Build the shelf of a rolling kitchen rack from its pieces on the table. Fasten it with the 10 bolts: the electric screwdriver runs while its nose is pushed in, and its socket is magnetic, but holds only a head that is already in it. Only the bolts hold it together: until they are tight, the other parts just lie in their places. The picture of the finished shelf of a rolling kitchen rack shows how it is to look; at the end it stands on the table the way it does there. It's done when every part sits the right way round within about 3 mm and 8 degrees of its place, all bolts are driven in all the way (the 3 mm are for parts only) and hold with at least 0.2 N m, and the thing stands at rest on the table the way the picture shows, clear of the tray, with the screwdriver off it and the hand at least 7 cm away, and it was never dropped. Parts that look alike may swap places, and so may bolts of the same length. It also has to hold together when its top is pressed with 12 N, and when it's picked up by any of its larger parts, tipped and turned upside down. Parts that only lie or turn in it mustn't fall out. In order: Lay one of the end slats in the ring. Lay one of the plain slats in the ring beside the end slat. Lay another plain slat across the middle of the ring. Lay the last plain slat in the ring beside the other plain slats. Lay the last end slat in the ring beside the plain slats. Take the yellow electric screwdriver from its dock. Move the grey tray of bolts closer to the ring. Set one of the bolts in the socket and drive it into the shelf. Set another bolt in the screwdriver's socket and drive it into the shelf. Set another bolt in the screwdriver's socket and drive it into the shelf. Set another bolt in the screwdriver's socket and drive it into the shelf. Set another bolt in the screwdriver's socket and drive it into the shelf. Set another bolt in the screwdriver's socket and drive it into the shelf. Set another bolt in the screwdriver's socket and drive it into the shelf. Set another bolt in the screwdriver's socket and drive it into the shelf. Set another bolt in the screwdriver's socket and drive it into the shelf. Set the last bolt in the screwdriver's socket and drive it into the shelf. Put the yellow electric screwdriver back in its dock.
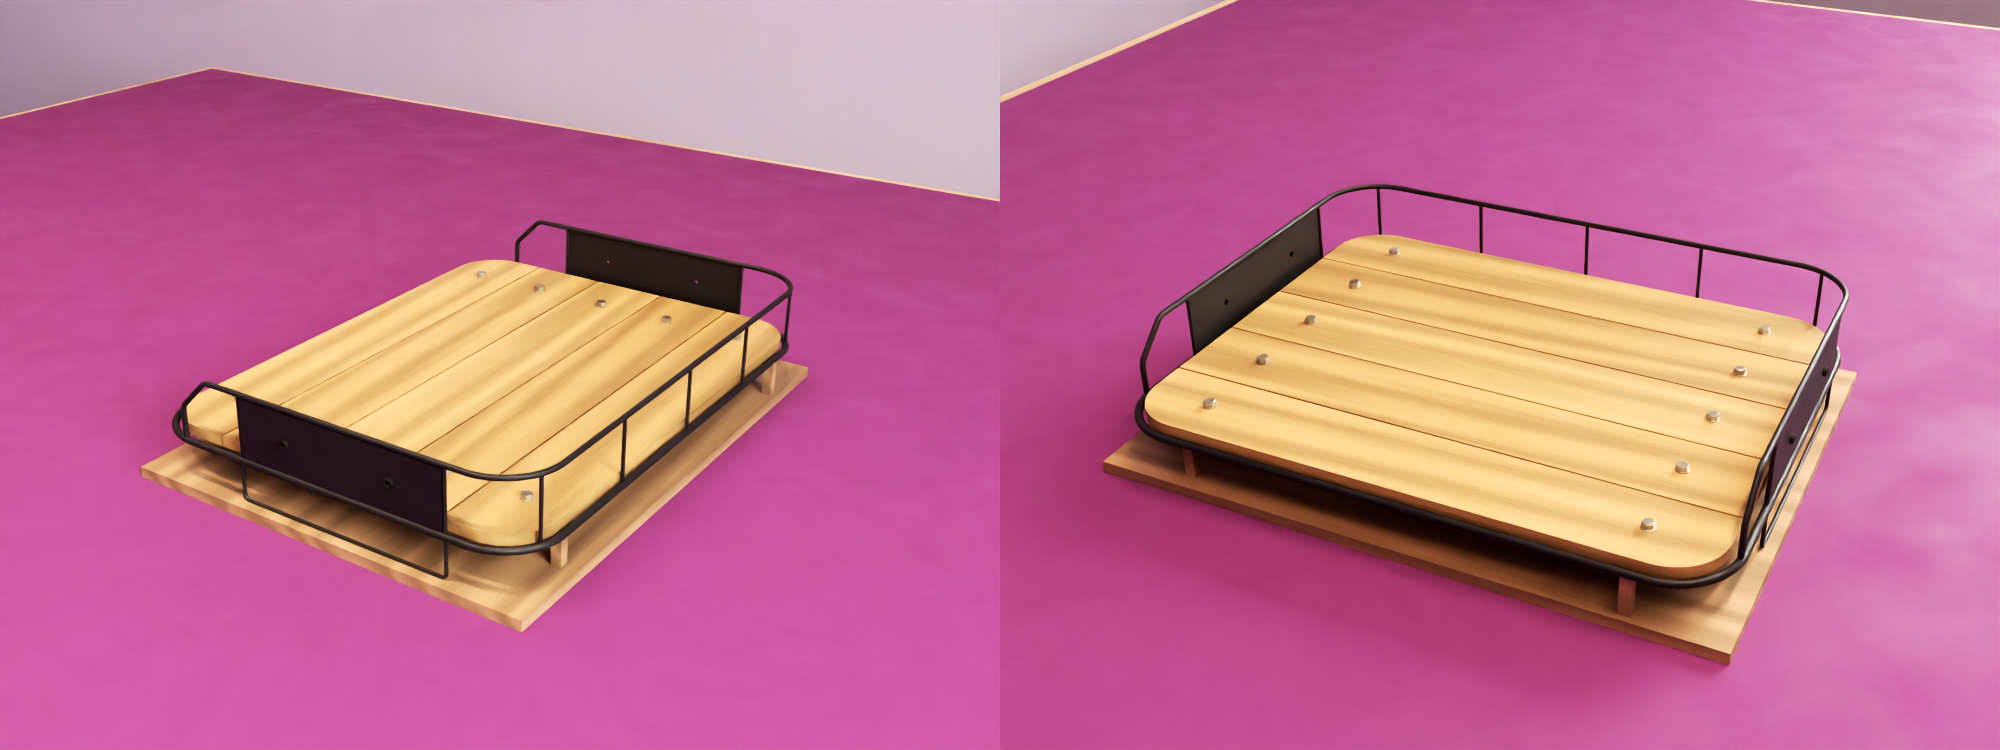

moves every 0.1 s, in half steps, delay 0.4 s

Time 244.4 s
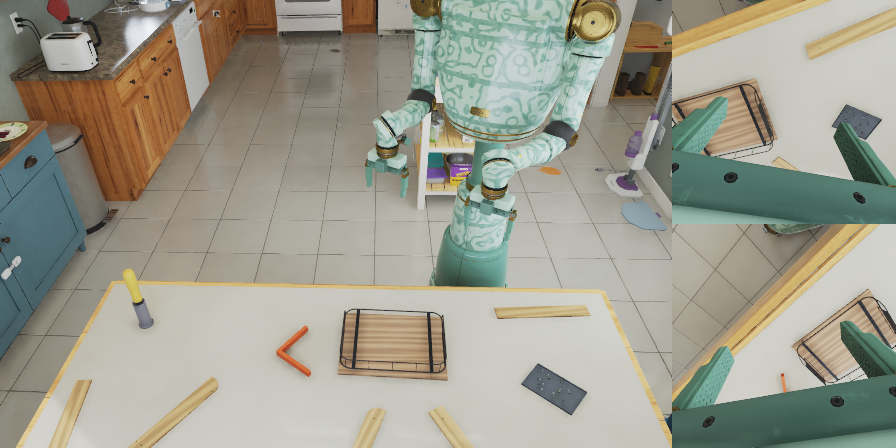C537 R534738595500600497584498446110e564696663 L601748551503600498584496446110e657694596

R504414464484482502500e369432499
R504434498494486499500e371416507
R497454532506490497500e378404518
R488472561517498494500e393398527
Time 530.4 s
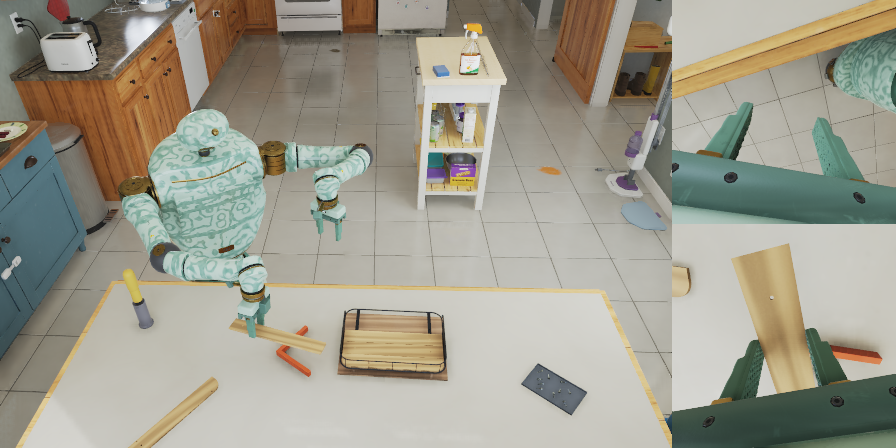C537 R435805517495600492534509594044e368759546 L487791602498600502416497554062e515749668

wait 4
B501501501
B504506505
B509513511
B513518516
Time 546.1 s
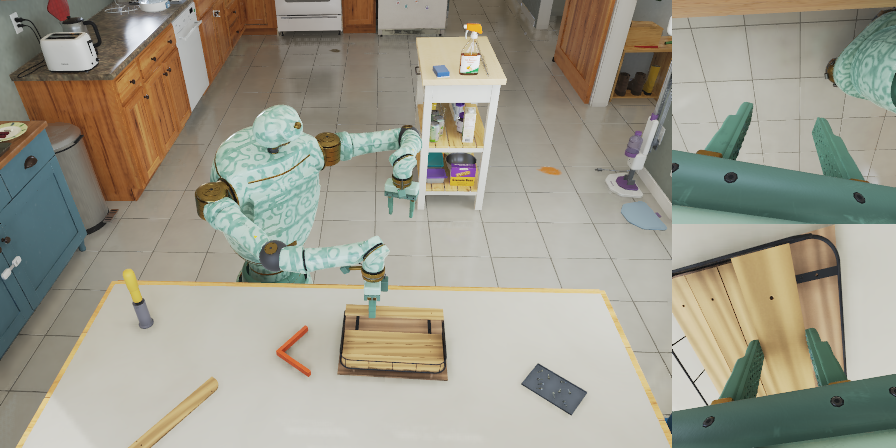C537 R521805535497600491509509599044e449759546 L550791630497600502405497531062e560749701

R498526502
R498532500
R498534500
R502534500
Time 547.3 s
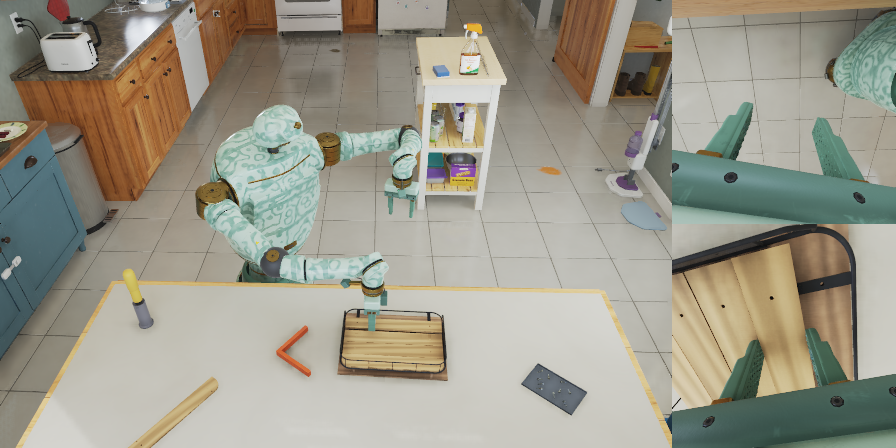C537 R521820535497600491509509599044e448767547 L550791630497600502405497531062e560749701

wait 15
R500498500500500500514
R500498500500500500509
hold
hold
hold
hold
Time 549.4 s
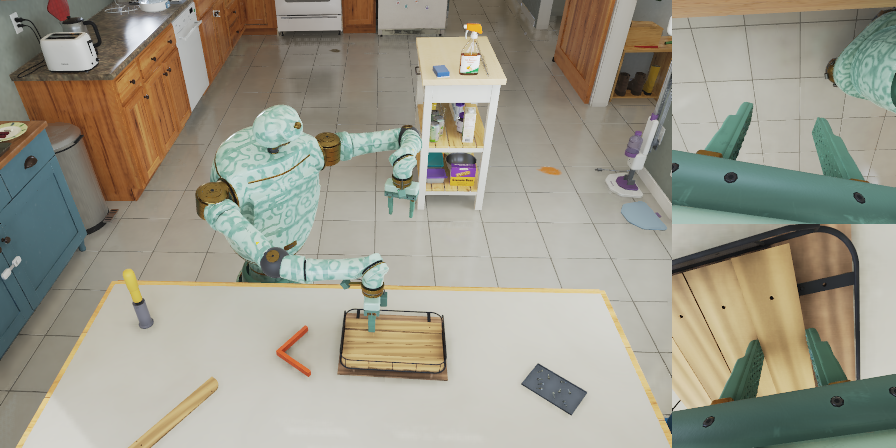C537 R521821535497600491509509599052e448768548 L550791630497600502405497531062e560749701

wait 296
R498496502
R496486502
R494470499
R484448496500504500500
R471436491500510500500
R446442481500520498500
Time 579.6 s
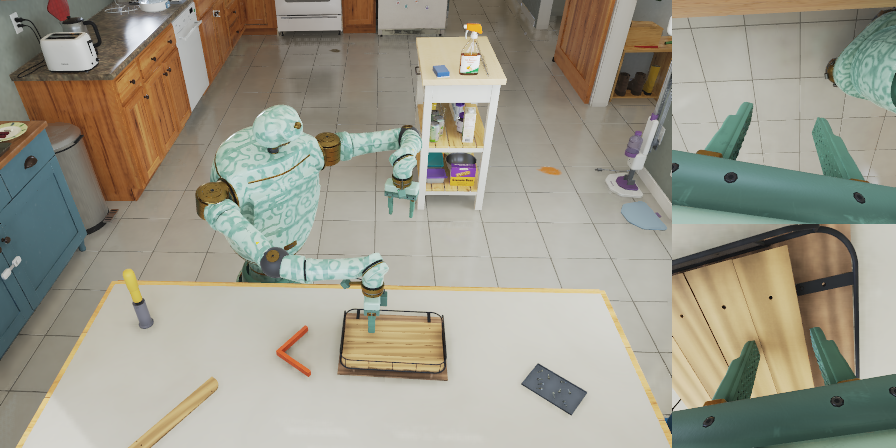C537 R521821535497600491509509599053e448767547 L550791630497600502405497531062e560749701

R425456470502528496500
R411474463502532498500
R407486463502534498500
R407488465502534498500
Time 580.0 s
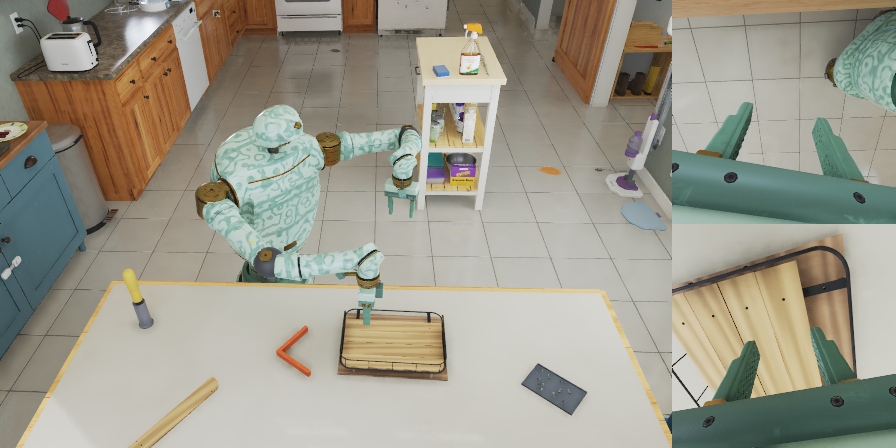C537 R516809534497600491514509599053e445764543 L550791630497600502405497531062e560749701

R409486465504534498500
R407486463504536498500
R403488462502536498504
R401492464502534498500
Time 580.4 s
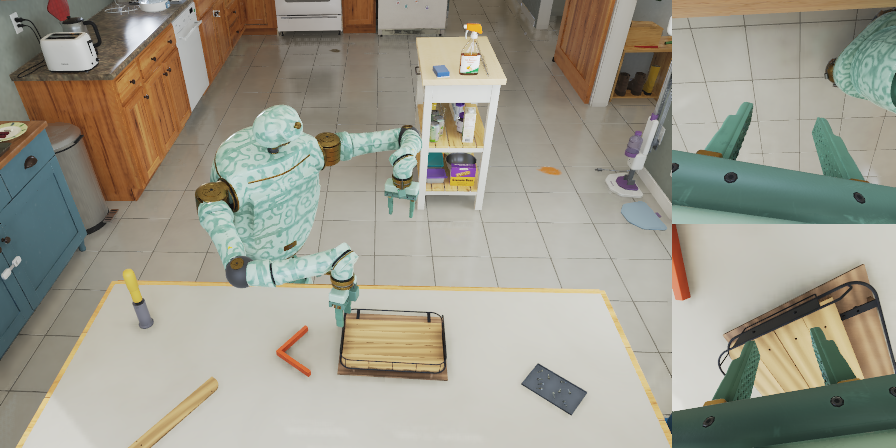C537 R500804526499600492535508593053e426761531 L550791630497600502405497531062e560749701

R399496464502534500497
R401494466502536500500
R405492468502536498500
R405492466502534498500
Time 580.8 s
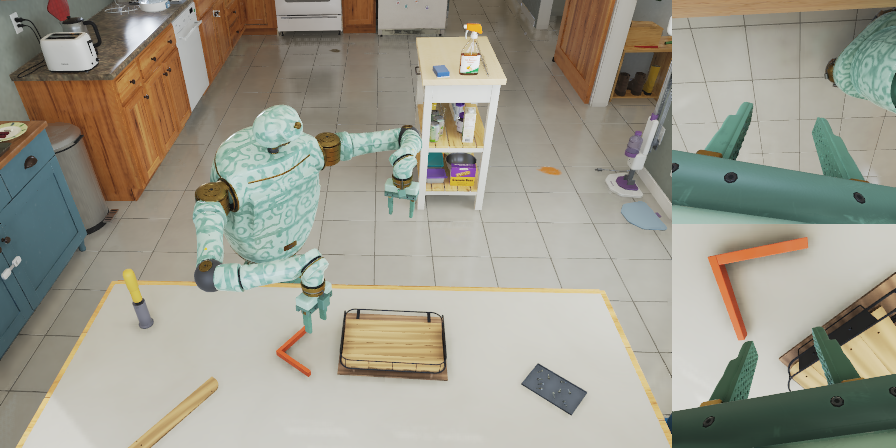C537 R477801516499600494561505579057e406758524 L550791630497600502405497531062e560749701

R403494464502534498500
R405494464502534498500
R409492467502534498500
R411490467502534500500
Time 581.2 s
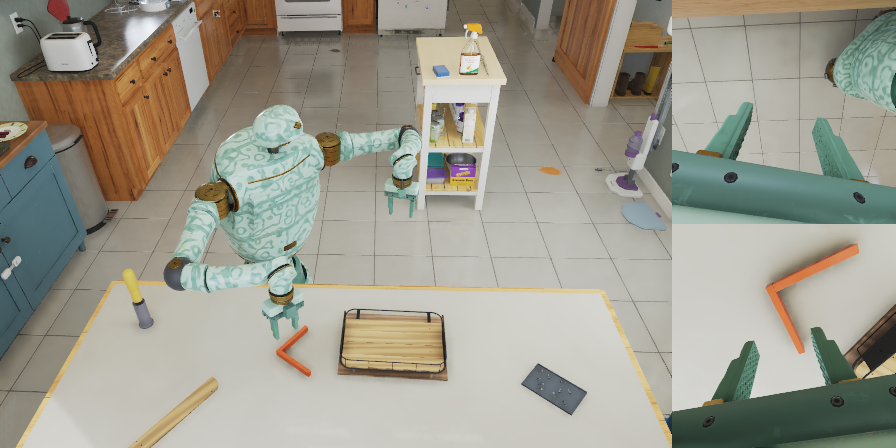C537 R458800509499600495578504563054e385755523 L550791630497600502405497531062e560749701

R411490467502534500504
R407490467502534498500
R405488466502534498497
R405486466502534500500
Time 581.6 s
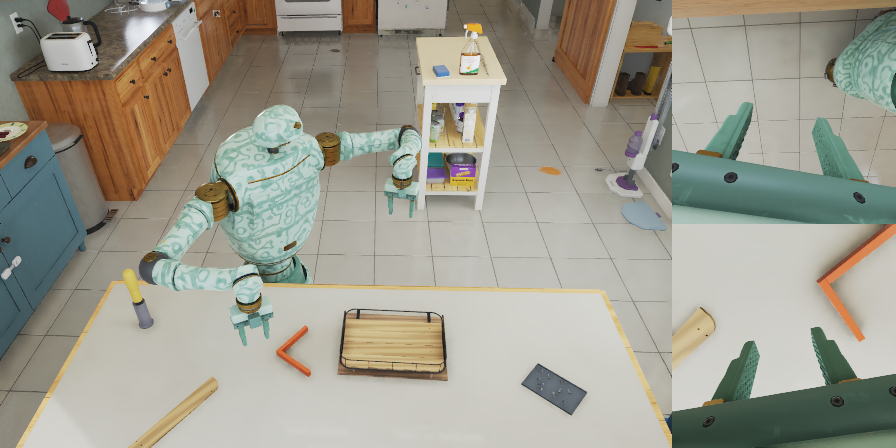C537 R435798500500600497593501537054e367753527 L550791630497600502405497531062e560749701

R405484464500534500500
R405486464500534500500
R405490464502534500500
R407492465502534500500
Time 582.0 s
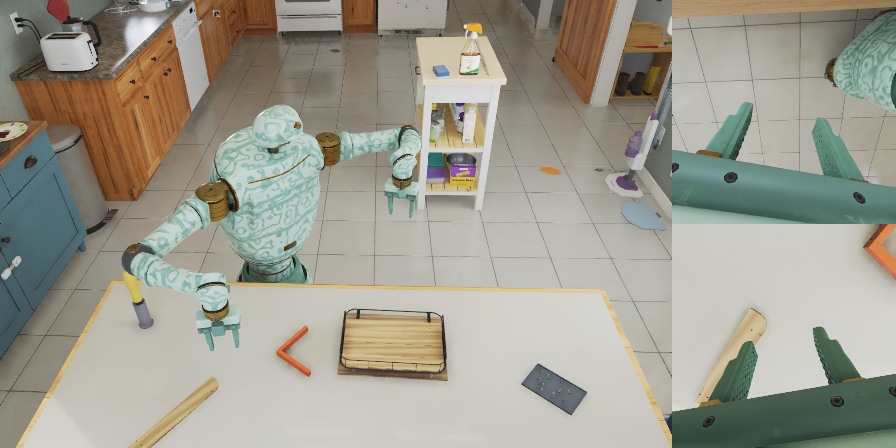C537 R414796491501600498599499512055e354750533 L550791630497600502405497531062e560749701

R407492467500534500500
R407492467500534500504
R405490466500534500500
R405490466500534500497
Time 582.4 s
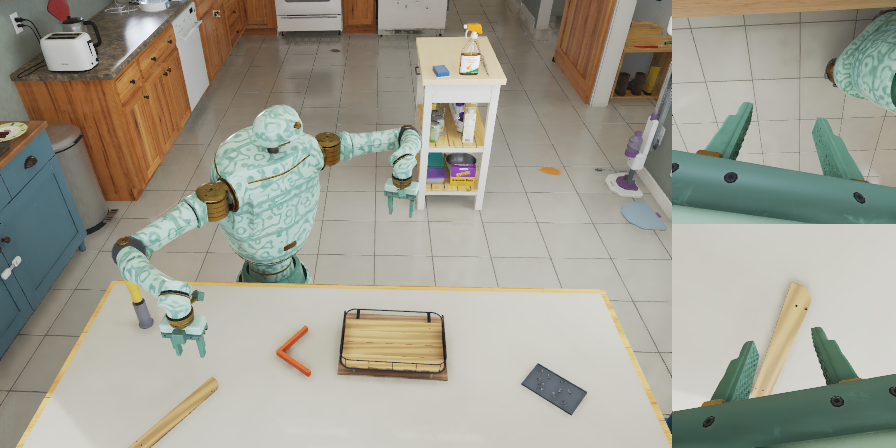C537 R396793484501600499599499489055e345748539 L550791630497600502405497531062e560749701

R405492466500534500500
R415490469500532502500
R426490473500526502500
R448492479500518500500
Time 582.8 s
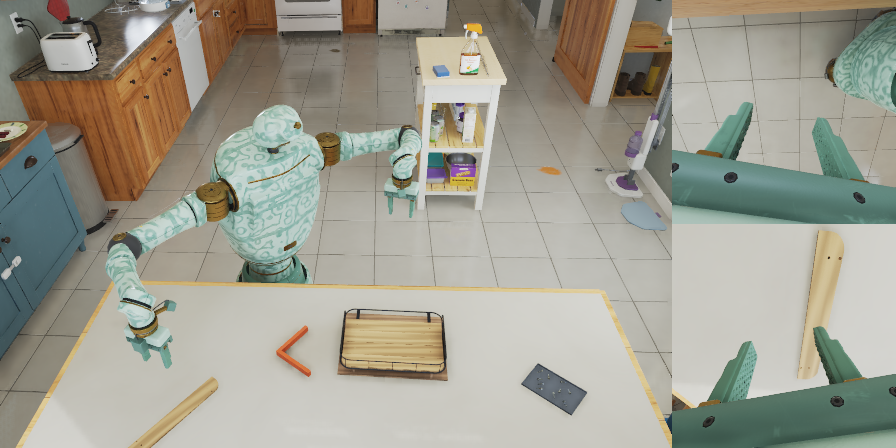C537 R375792476502600500593498463059e342747542 L550791630497600502405497531062e560749701

R469496485500512502500
R487498493
hold
hold
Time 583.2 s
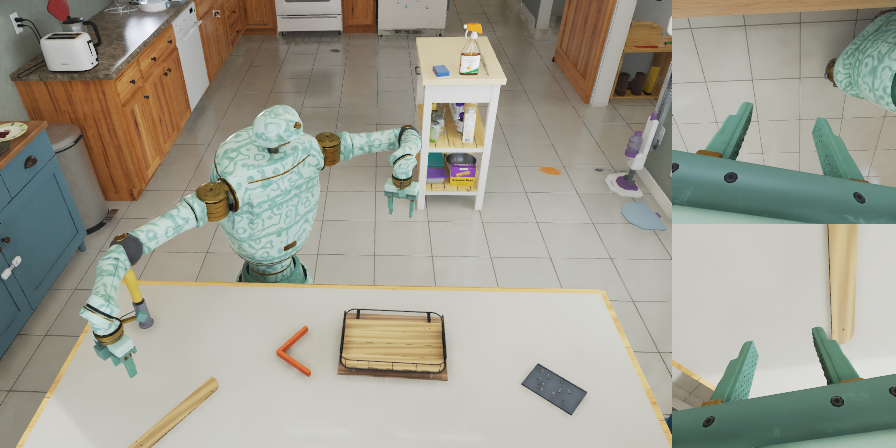C537 R355790468502600501581499442057e343747541 L550791630497600502405497531062e560749701

R500500502500500500500
hold
R500498500
R500498500
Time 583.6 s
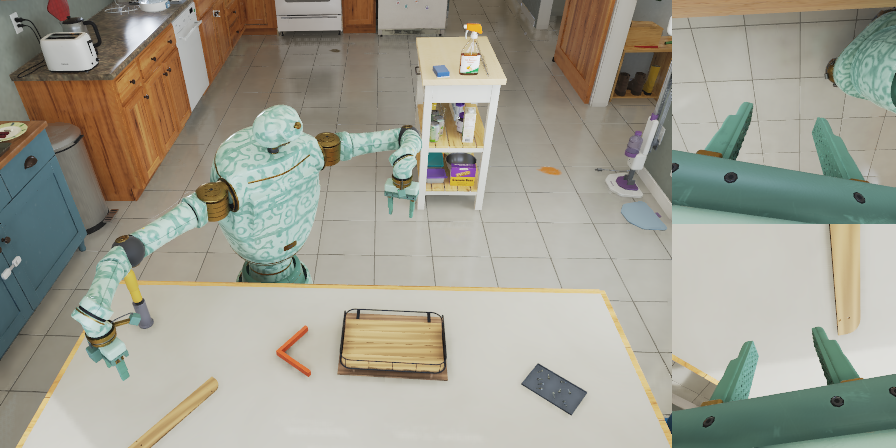C537 R351789466502600501578499437057e345747540 L550791630497600502405497531062e560749701

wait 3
B502502500
B506507500
B511512500
B516515500
B519519500
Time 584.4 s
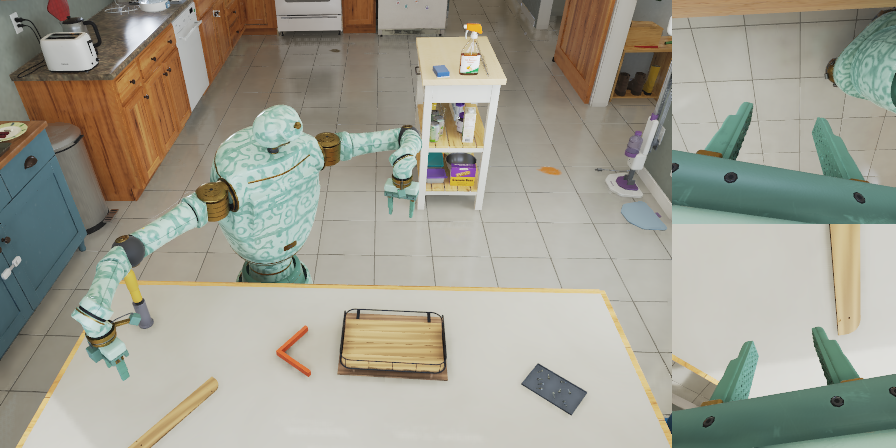C537 R351789466502600501578499437057e345747540 L550791630497600502405497531062e560749701

B521522500
B523524500
B525525500
B524525500
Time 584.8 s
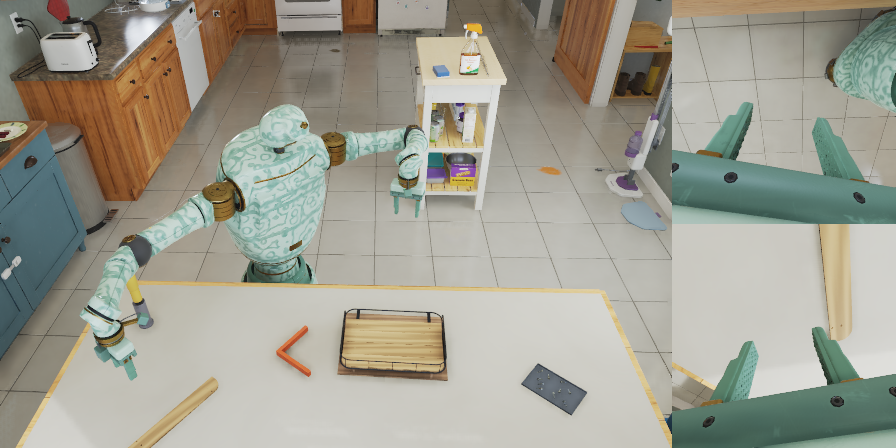C537 R357789466502600501578499437057e352747539 L557791630497600502405497531062e566749701

B523523500
B521521499
B517518499
B513514500
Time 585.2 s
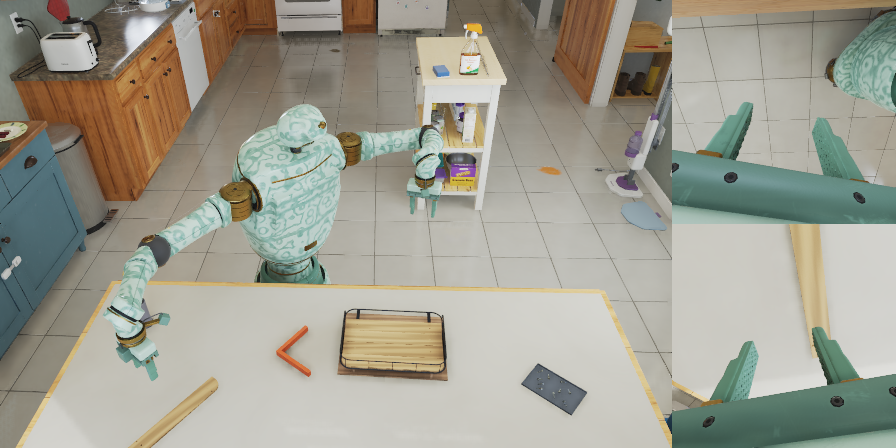C537 R372789465502600501578499437057e366747539 L571791629497600502405497531062e581749700

B509509501
B505504500
hold
hold
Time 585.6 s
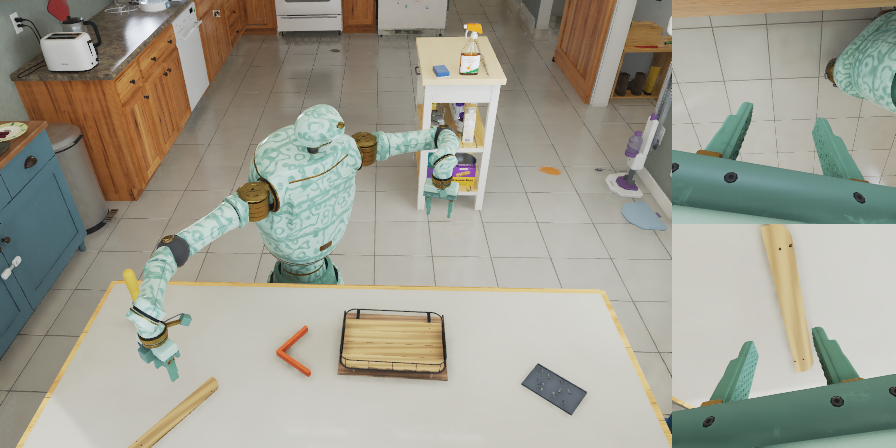C537 R384789465502600501578499437057e379747538 L583791628497600502405497531062e594749699

hold
hold
hold
hold
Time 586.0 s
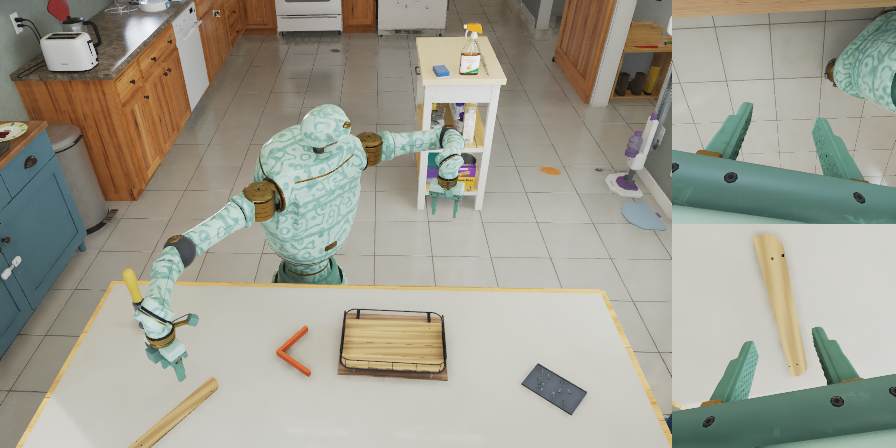C537 R388789465502600501578499437057e382747538 L588791628497600502405497531062e598749699

hold
hold
hold
hold
hold
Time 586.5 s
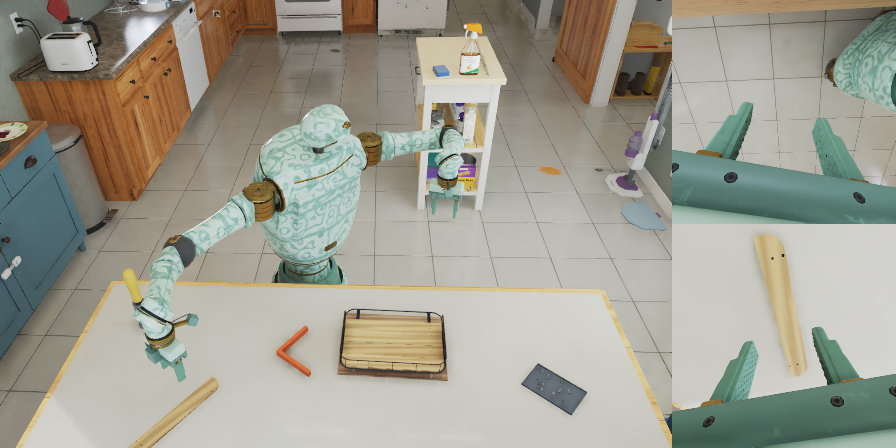C537 R388789465502600501578499437057e382747538 L588791628497600502405497531062e598749699

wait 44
R500506502
R500518502
R498540500
R496564500
R496578502
R497584506
R499584506
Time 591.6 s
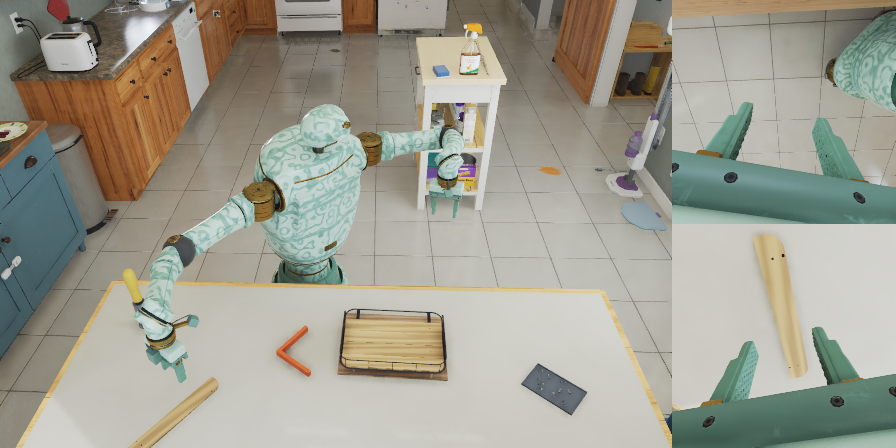C537 R388791465502600501578499437057e382748538 L588791628497600502405497531062e598749699

R500582504
R500572502
R500560502
R500542500
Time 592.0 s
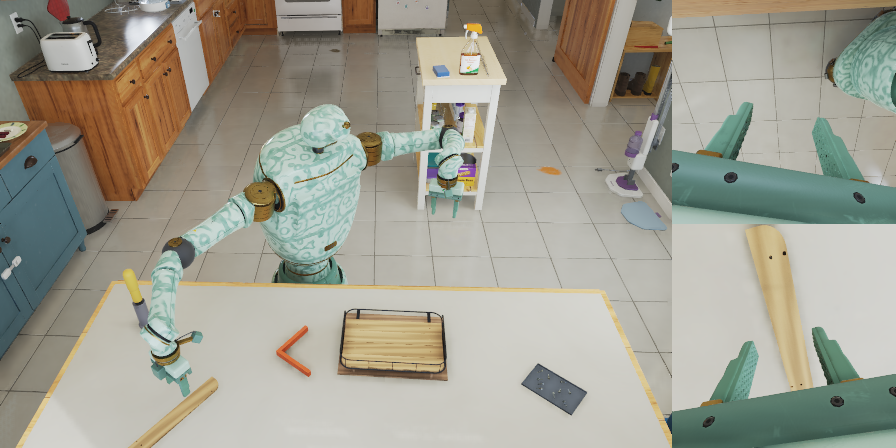C537 R388806465501600501578499437057e381750539 L588791628497600502405497531062e597749699

R500526500
R500514500
hold
hold
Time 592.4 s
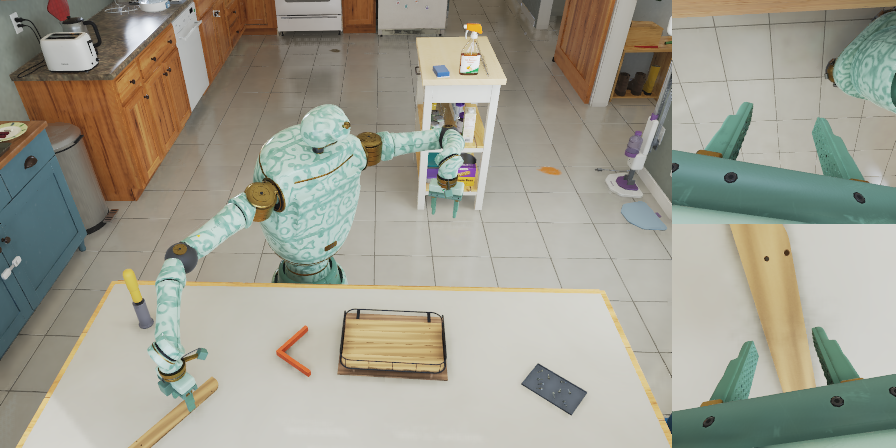C537 R388825466502600501578499437057e383754538 L588791628497600502405497531062e597749699

R500498500500500500495
hold
R500498500500500500495
hold
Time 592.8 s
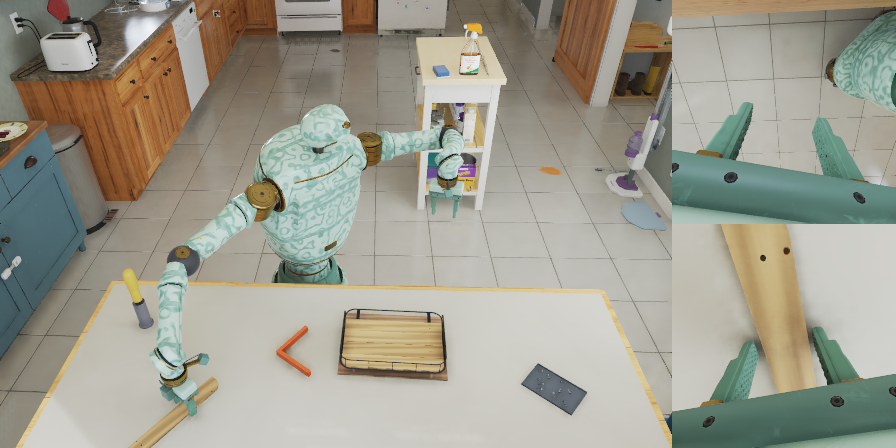C537 R388829465502600501578499437057e384755537 L588791628497600502405497531062e597749699

R500500502500500500495
hold
R500500502500500500495
hold
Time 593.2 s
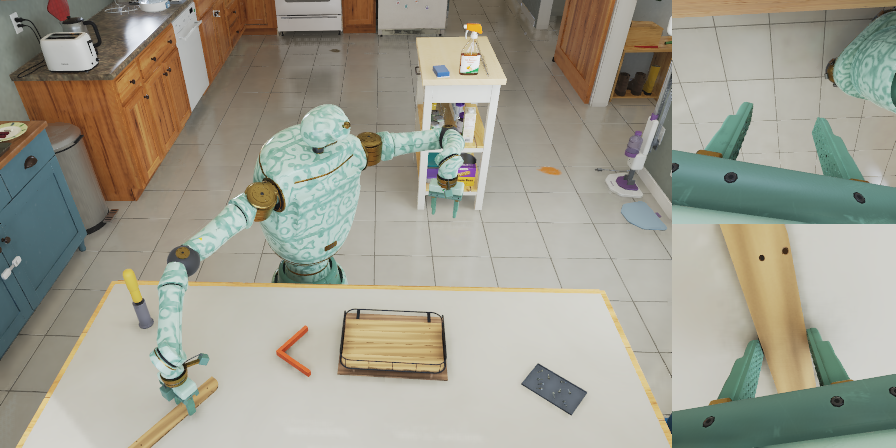C537 R388829465502600501578499437047e384755537 L588791628497600502405497531062e598749699

hold
hold
hold
hold
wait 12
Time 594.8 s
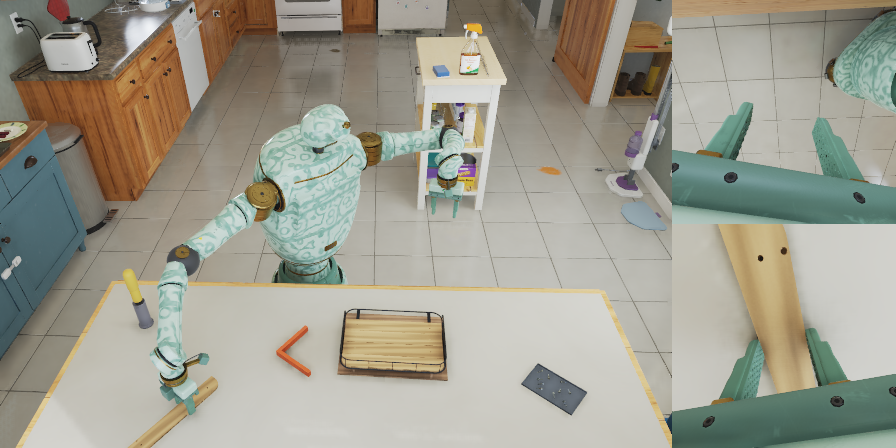C537 R388829465502600501578499437044e384755537 L588791628497600502405497531062e598749699

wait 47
R500490500 L498498498498496502500
R500478500 L495496493498490504500
R498452500 L489492487495478508500
R498428500 L484488478491466513500
R504412502500496500500 L481486472488456519500
R513404507500490500500 L479486468488448523503
R532410519502474498500 L475482467489444525500
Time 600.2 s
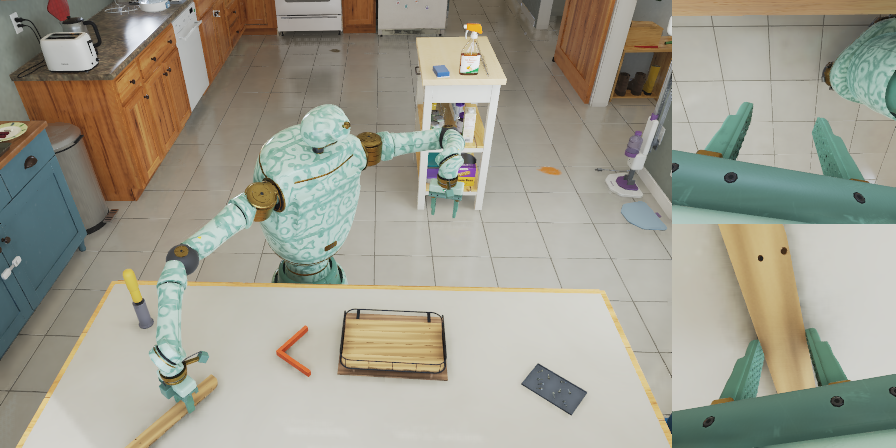C537 R388826465502600501578499437044e384754537 L587791627496600501404496527062e598749699

R551422531504454496500 L473480467491444527496
R566446543505442494500 L473480467493446529500
R577468554505432494500 L473480465495446532500
R581476558503428494500 L473478465497448534500
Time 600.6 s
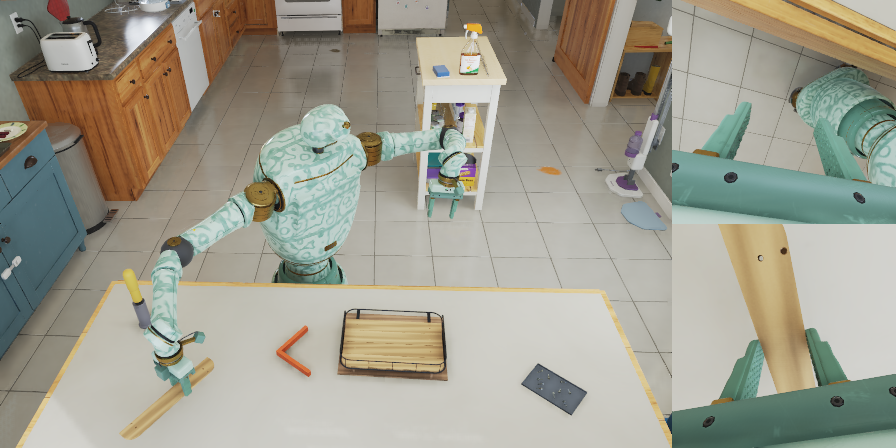C537 R390805466502600500582499442044e380749540 L583788621482598488402481490065e598749698

R583478558503428492500 L475476465498448536500
R583478557503428490500 L475478465502450538500
R583480557503428490500 L475478465504452539503
R585478559503430490500 L475480467504452539500
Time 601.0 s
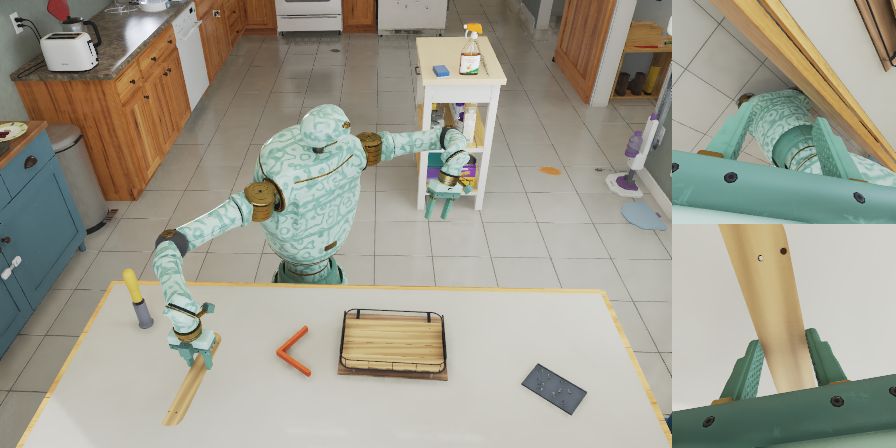C537 R406795477503600503599497485044e376746544 L576783613469591473422459453061e598749697

R588474561503432486500 L475480467506454543496
R588474561506438482500 L475480467508456545500e500498498
R586476561506442480500 L475478467510458545500
R591476559508448477500 L477474468512460545500
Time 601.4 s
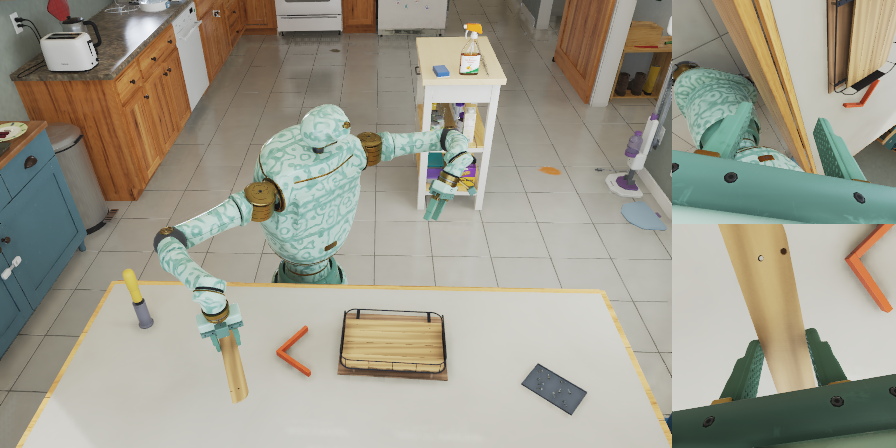C537 R424790490506600507592491538044e375745545 L570779605456581461460443428064e598749696

R597478558509452475500 L479474468513462548500
R599478558511456471500 L479476468515464550500
R596476562511462467500e526502479 L477478468517466550503
R594472564514468463500 L475476467517470550500
